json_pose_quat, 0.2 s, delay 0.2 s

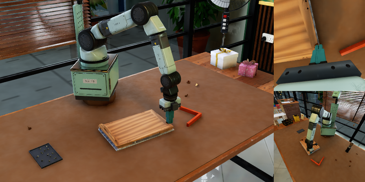R 429 -256 38, 0 0 -100, 78 62 0, 0. Camera 485 -1601 875, -14 88 -45, 99 15 -2
{"arm": {"position": [0.429, -0.256, 0.038], "rotation": [0.000, 0.435, 0.900, 0.001], "gripper": 0.000}}

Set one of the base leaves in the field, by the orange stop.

{"arm": {"position": [0.428, -0.257, 0.036], "rotation": [0.000, 0.439, 0.899, 0.001], "gripper": 0.015}}
